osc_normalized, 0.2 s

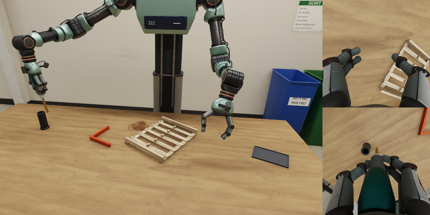R 413 -607 227, 3 9 -100, 39 91 10, 21, tips 0 -20 145, 12 20 146, -12 17 146. L 544 258 142, 34 -25 -91, -5 -97 24, 70, tips 0 44 144, 12 -43 145, -12 -43 145. Base. Camera 1304 128 605, -90 -11 -43, -13 99 1

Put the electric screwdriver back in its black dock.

[-0.029, -0.138, 0.042, -0.108, 0.018, -0.071, 0.90, 0.000, 0.000, 0.000, 0.000, 0.000, 0.000, 0.000, 0.000, 0.000, 0.000, 0.000, 0.000, 0.000, 0.000, 0.000, -0.12, 0.000, 0.000, 0.000, 0.000, 0.000, 0.000, 0.000, 0.000, 0.000, 0.000, 0.000, 0.000]
